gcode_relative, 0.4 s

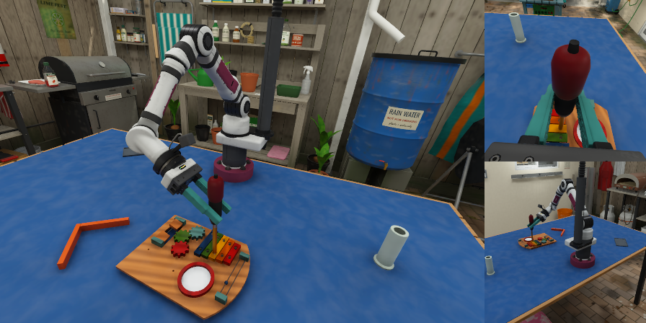R 439 140 163, 9 85 -52, 99 -11 -1, 29. Camera 786 292 485, -85 -28 -46, -34 94 7

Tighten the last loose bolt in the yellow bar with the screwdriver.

G91 G1 X-0.3 Y-0.7 Z-2.9 A0.0 B0.0 C0.0 S19.2
